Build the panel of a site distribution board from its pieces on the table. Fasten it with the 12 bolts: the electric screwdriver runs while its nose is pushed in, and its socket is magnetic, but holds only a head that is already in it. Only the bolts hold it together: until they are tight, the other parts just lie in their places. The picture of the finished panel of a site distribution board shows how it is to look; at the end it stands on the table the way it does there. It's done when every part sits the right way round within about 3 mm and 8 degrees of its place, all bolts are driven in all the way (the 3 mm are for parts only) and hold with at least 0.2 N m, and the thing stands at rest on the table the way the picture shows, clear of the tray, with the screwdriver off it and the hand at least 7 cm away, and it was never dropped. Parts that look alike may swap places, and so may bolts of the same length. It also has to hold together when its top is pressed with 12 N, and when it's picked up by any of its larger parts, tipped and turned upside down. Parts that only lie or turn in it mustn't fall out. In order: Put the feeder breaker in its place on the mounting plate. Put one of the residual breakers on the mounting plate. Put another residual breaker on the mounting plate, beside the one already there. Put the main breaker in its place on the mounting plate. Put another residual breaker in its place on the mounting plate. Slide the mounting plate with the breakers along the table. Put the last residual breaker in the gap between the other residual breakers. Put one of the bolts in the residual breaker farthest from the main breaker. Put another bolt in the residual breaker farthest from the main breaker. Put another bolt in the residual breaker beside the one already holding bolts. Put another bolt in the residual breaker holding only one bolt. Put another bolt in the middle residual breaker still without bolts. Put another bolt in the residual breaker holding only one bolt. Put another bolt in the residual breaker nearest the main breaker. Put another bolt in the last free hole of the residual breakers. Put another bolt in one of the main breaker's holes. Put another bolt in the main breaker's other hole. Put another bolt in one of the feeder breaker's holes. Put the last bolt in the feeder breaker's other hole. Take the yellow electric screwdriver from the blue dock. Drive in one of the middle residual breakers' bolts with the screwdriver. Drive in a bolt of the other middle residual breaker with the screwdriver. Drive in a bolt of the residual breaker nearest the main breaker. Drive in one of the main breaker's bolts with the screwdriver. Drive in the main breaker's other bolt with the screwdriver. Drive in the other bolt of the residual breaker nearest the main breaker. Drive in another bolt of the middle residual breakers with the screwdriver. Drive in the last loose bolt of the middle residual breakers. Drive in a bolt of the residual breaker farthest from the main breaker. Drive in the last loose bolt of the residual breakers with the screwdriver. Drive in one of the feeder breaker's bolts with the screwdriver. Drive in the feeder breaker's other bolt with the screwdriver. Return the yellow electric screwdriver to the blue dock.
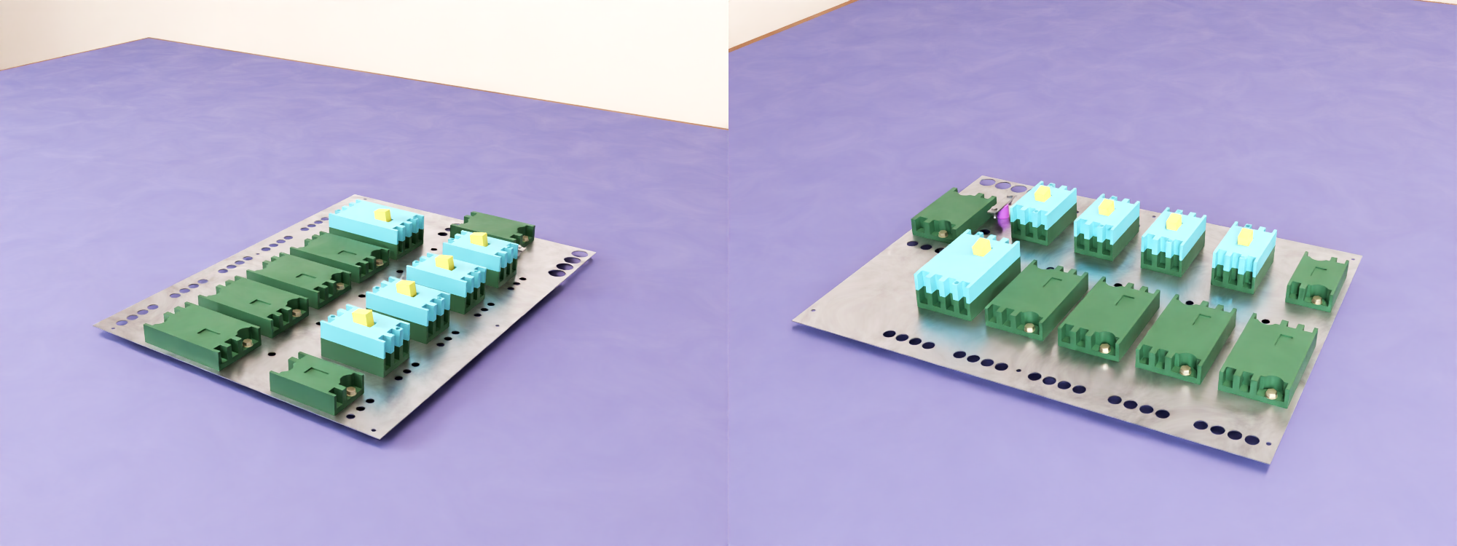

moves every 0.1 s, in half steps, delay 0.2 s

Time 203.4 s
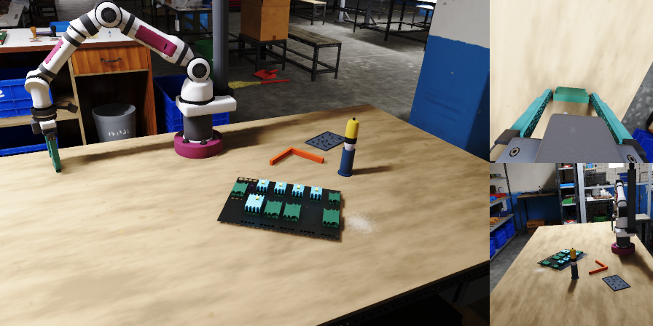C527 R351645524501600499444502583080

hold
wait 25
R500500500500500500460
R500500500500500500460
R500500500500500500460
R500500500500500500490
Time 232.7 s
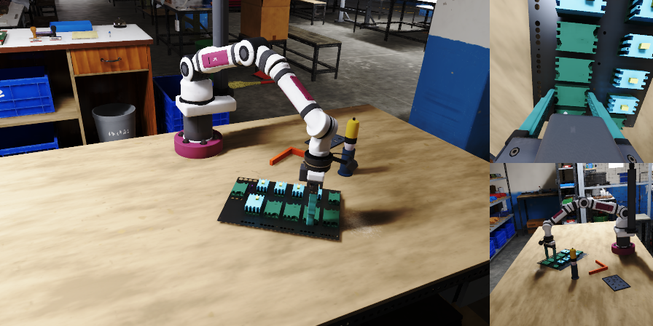C527 R544647466500600498522502598065

hold
R500502500
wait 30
R500498500
R500494500
R501486502
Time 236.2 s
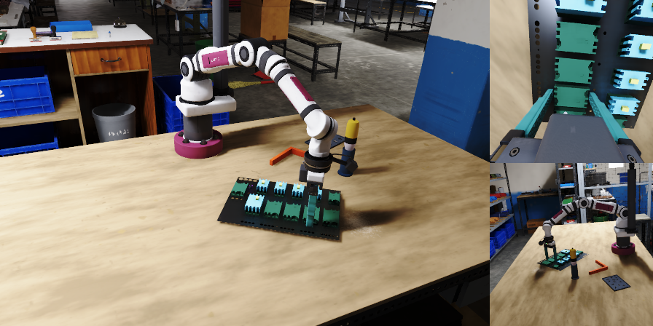C527 R544647466500600498522502598072

R501472504500498500500
R503458509501492502460
R507444521500484500460
R512432534500474500460
R516422547500464500460
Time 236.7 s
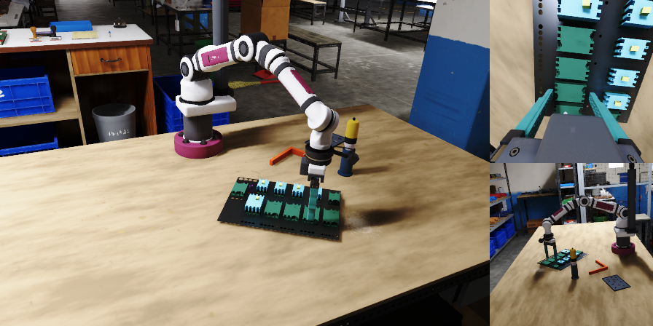C527 R544640467499600498517502598072

R519418555500458500460
R520418559500454500472
R521418561503452501500
R522420564503450501500
R523422568500448500500
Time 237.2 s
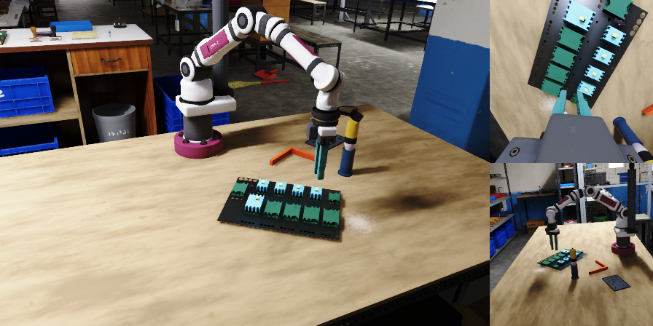C527 R549618481501600496481504598011

R522422571500446500500
R520426571503444501500
R522434573503442501500
R525450574500440500500
R526468578500438500500
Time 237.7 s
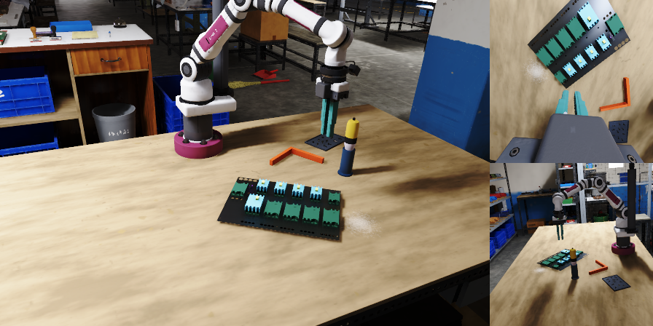C527 R556597499503600497436504577011

R527484580500436500500
R528494583500432500500
R529498585500432500500
R528498583500432500500
R528498581500432500500
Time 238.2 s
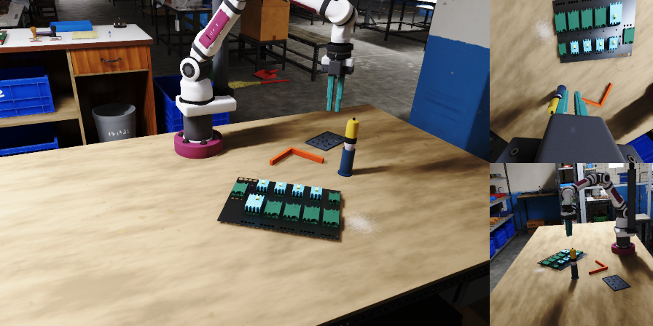C527 R564591521505600497404505527011

R528500581500432500500
R528500583501432497500
R528500583501432497500
R527506580499432498500
R526520578497434499500
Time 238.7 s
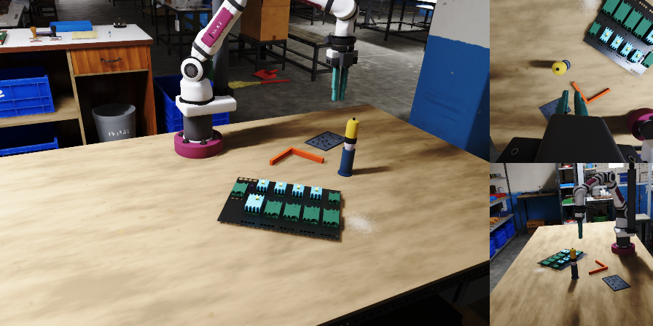C527 R571591544507600499407506465011

R526538576497438499500
R525556574499442498500
R524570570499444498500
R524576570499444498500
R524578570499444498500
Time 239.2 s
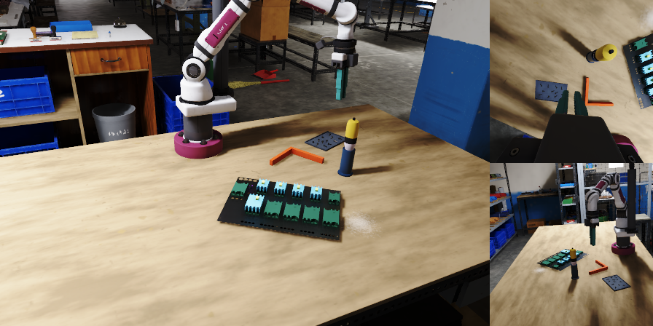C527 R577600566507600500442504419011

R523578568499446498500
R520580565499450498500
R521584563499452496500
R522582558499454496500
R520574552499460498500
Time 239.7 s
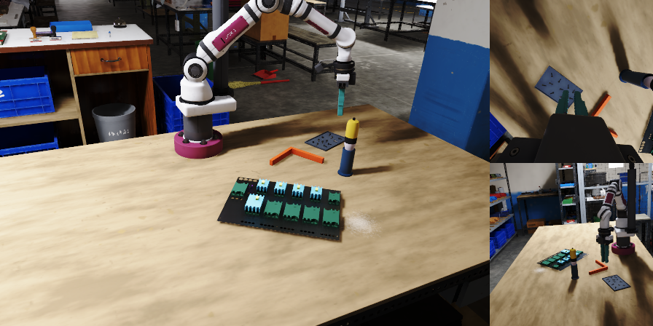C527 R583621584507600502488502401011

R516558541501468497500
R511538526501480497500
R504520513501490497500
hold
R500502500
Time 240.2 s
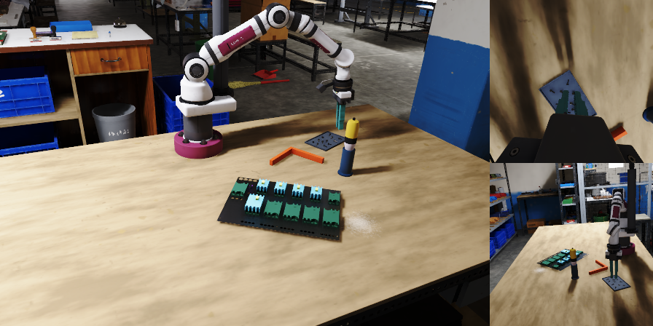C527 R586637595508600503517501402011

hold
hold
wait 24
R498500501500496500500
R496502499498490501500
R489504499498476501500
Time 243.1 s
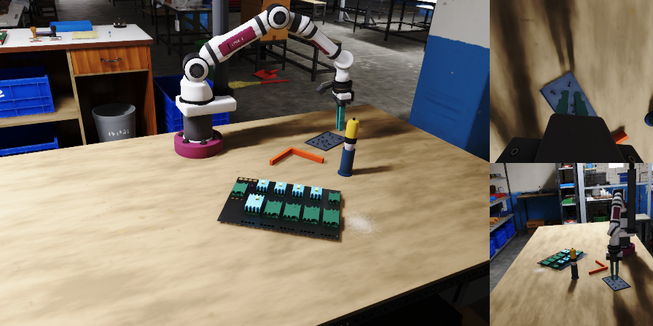C527 R586637595508600503519502402011

R481506500496462501500
R477506499495450504500
R472506499495442504500
R470508498497438503500
R470508498497438503500
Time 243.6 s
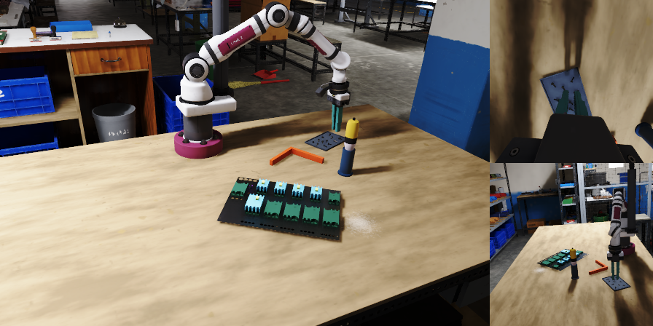C527 R580639595505600502554499416011

R470508498496438506500
R468510498496438506500
R468510498497438505500
R470510498499440504500
R474512498499448503500
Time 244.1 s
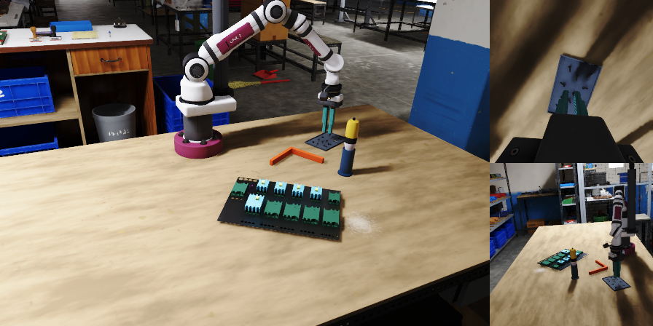C527 R572641594501600501589499455011

R480512498499460503500
R487510500499476503500
R494508500499488503500
hold
hold
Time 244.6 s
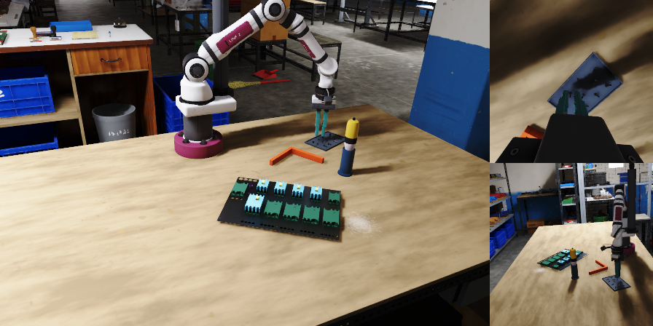C527 R567644593499600500600501491011

hold
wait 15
R500502500
R500504500
R500508500500498500500
R500514500
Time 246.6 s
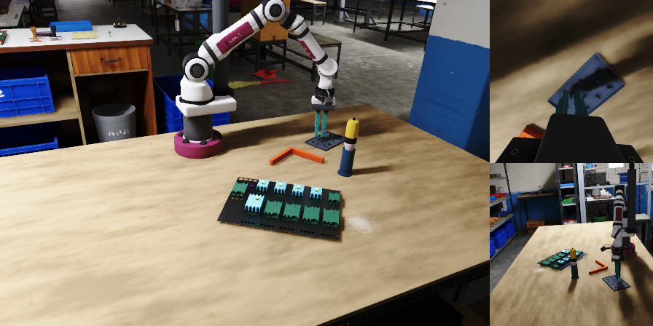C527 R566645593498600500600502492011

R500518500
R500514500500498500500
R500506500
R500502500
hold
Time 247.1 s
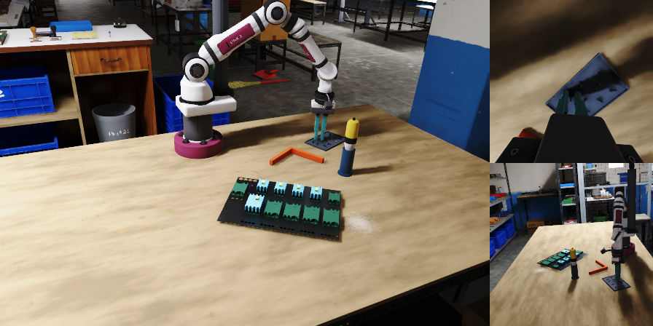C527 R567648593498600500600502494011

hold
hold
R500500500500500500489
hold
hold
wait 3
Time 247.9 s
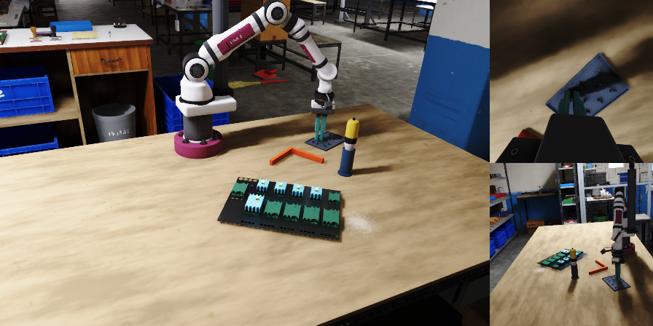C527 R566648593498600500600502493006

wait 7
R500496500
R499492498
R492486490
R484480478
R473476456500502500500
R459476436500504500500
R448476422
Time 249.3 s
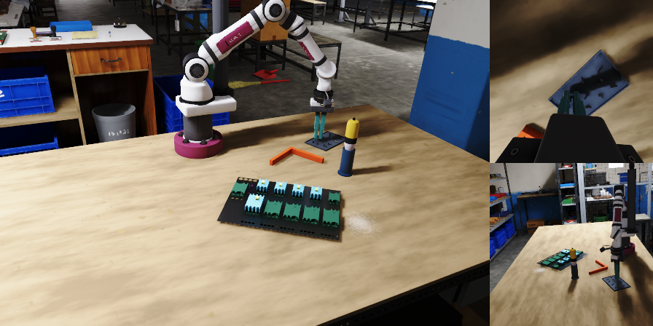C527 R564644590499600500600501493006

R444478415499504503500
R448482410499506503500
R455486405497506503500
R462488401497506503500
R466492400497506503500
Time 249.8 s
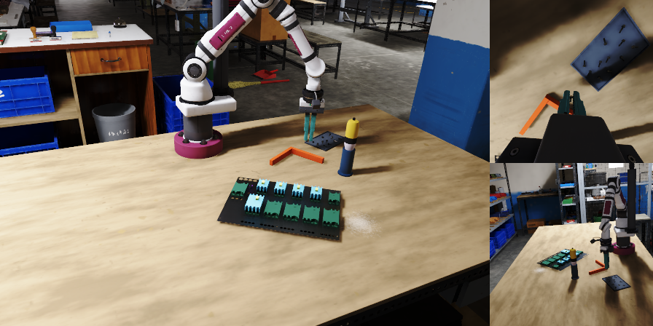C527 R551639568499600501599501489006

R470494398496506501500
R474498397498506501500
R484504396498506501500
R494508394496506501500
R502512394496506501500
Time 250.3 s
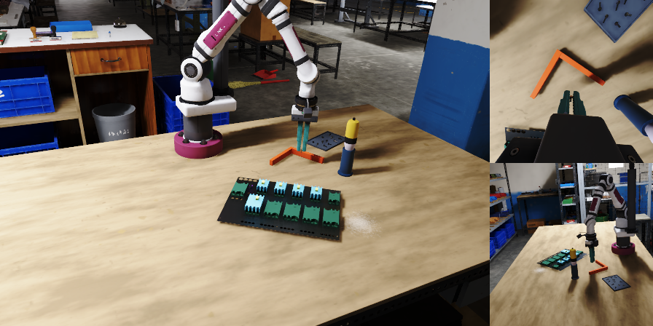C527 R543637540499600502599501484006

R508516398
R509520415498504501500
R507522434
R505520458
R503514478
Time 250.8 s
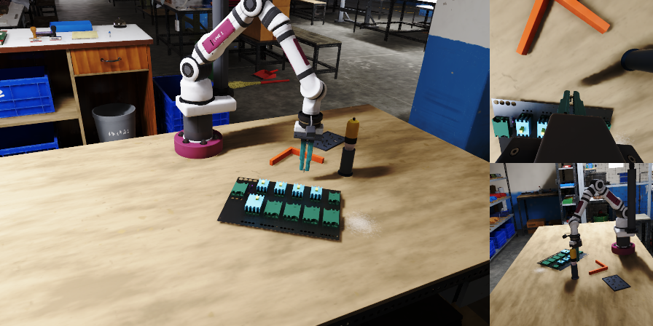C527 R544642514498600502598503479006

hold
R501502497
hold
hold
hold
hold
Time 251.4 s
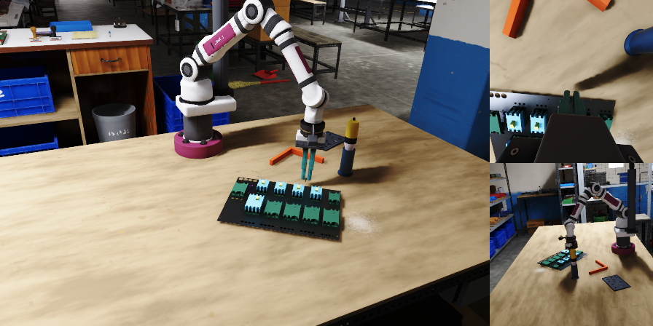C527 R545643511498600501598502479006

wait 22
R499500498
R499502496
R497506492
R498510488
R497512486498502501500
R497514491
R498510494
R499506496499500498500
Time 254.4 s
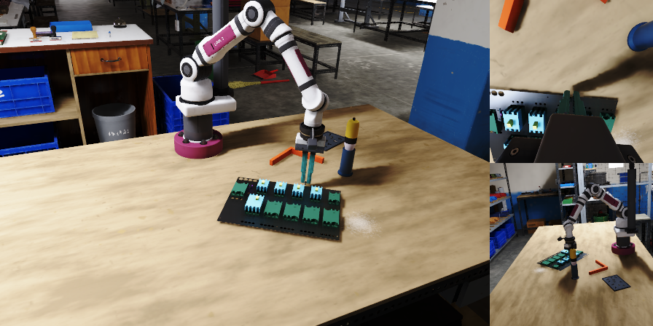C527 R544646508498600500598502478006

hold
hold
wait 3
R500500500500500500515
R500500500500500500504
hold
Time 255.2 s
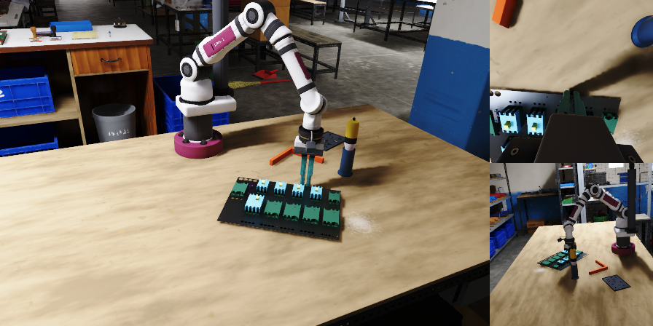C527 R544647508498600500598501478006

hold
hold
hold
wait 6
R500500500496500501500
R503500501491500503500
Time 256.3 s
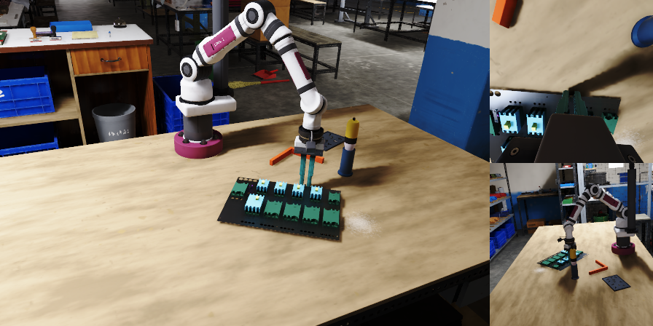C527 R544647508498600500598501478010

R503500501479500505500
R502500499467500507500
R501500502459500510500
R501502502456498508500
R500502500460498507500
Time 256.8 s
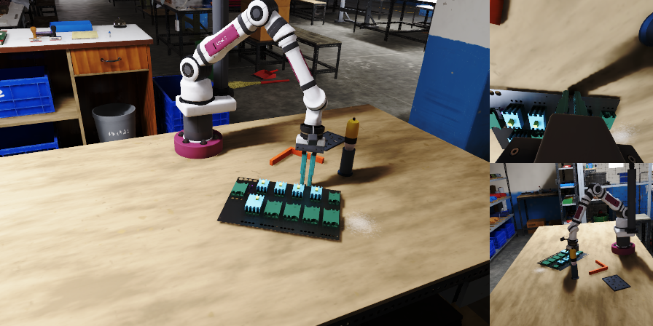C527 R544647508493597477598502478010

R499502498467500507500
R499500498476502504500
R499500498486500503500
R497500499494500502500
R500500500498500501500
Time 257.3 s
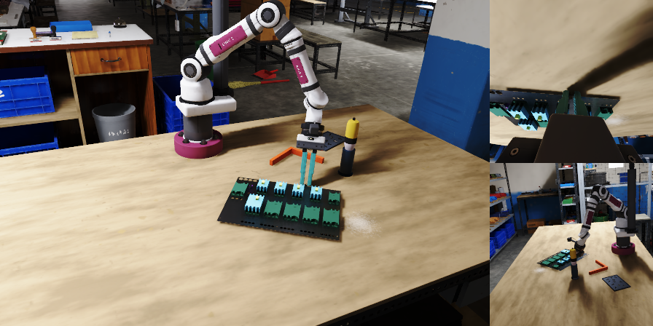C527 R544648508489587452598501478010

hold
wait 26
R498500501
hold
hold
hold
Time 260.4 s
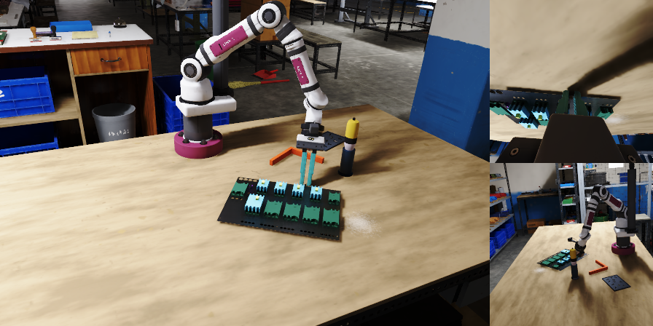C527 R544648508488587451598501478010

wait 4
R501500497
hold
R500500500
hold
hold
R500500500500500500490
hold
hold
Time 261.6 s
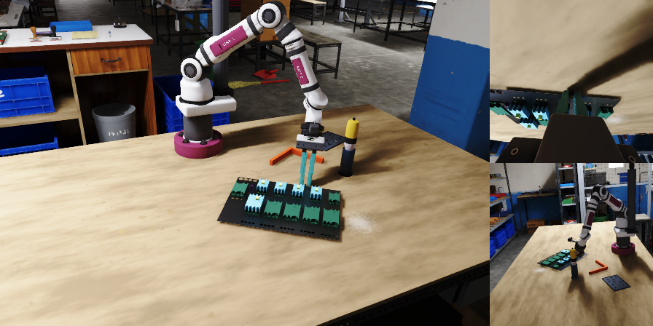C527 R544648508488587451598501478010

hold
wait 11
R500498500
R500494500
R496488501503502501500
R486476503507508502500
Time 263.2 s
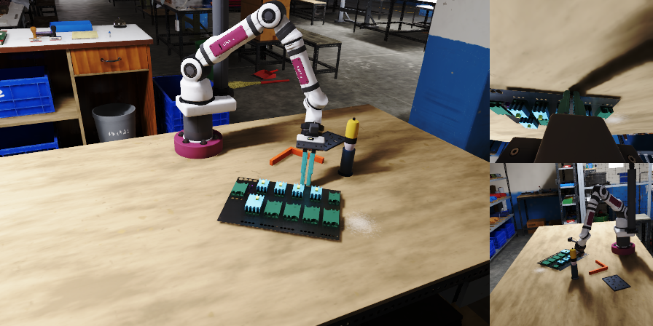C527 R544647508488587451598501478006

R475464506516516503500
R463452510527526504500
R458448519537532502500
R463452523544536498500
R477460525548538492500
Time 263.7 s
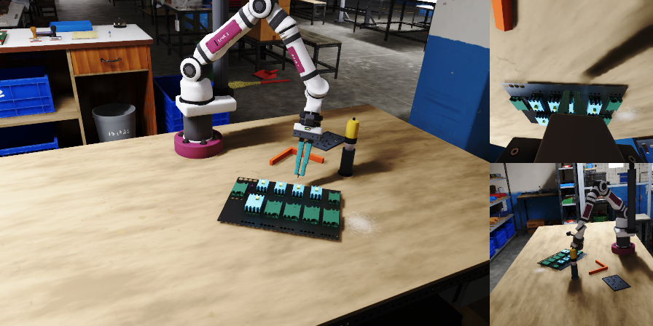C527 R537636510481594471592507462007

R494470521549538483500
R513478514544538475500
R532486502540538468500
R546492487533536461500
R554494467527536455500
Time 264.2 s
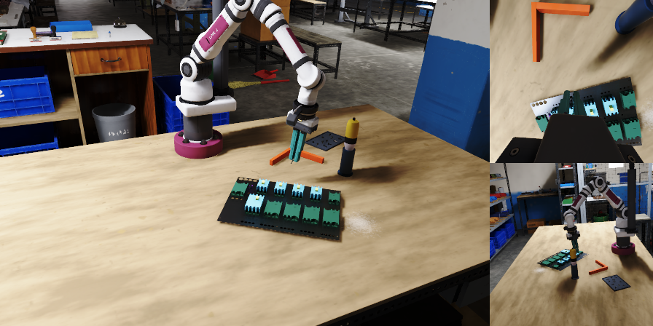C527 R539628515501598520575513435006

R556498447519536451500
R553506431511536452500
R546516419504536454500
R539524409498534456500
R527528404493534460500
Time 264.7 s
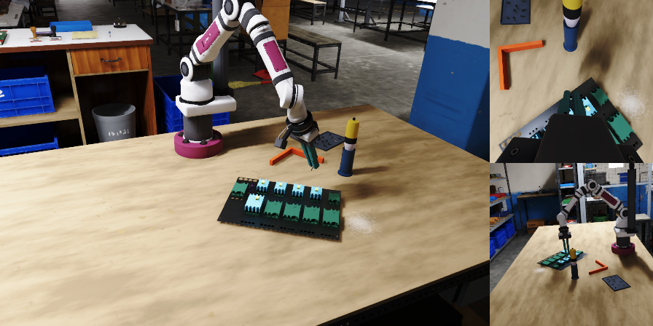C527 R552630501543586526555498417006

R516528404488532466500
R510528412488528472500
R505530433489522480500
R502526455492516488500
R501518477
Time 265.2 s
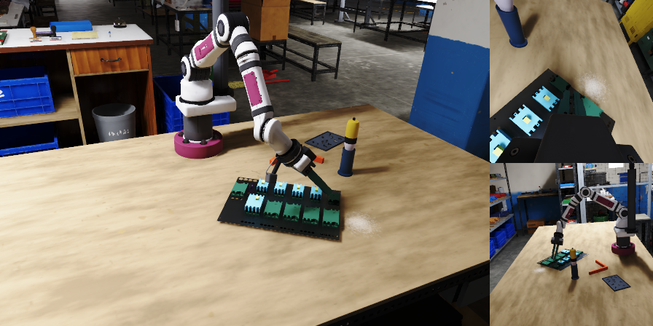C527 R557637478570571507530479407006

R501512491
hold
R500502500499500498500
hold
hold
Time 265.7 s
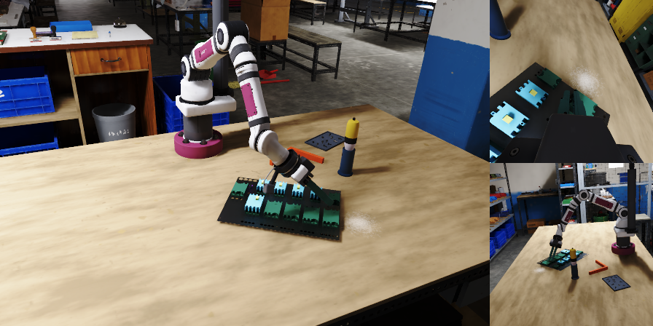C527 R557640475573569503526476406006

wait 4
R500502500
R500504500
R500510500
R500514500
R500512500
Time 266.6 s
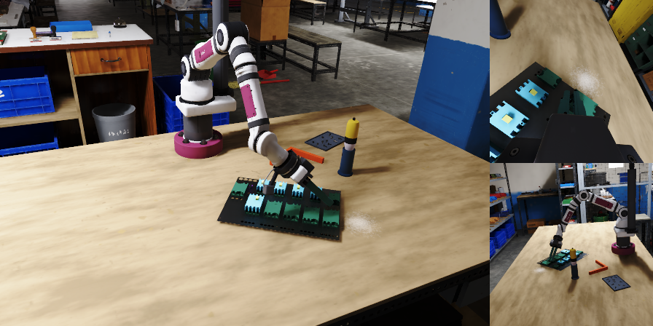C527 R557641475573569503526476406006

R500510500
hold
R500502500
hold
hold
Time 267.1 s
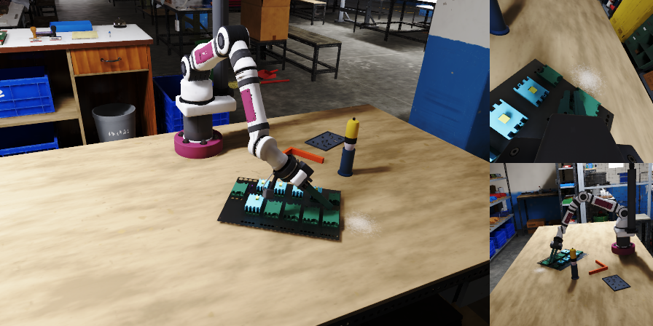C527 R557643475573569503526476406006

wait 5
R500498500
R500498500500500500514
R500500500500500500504
hold
hold
hold
hold
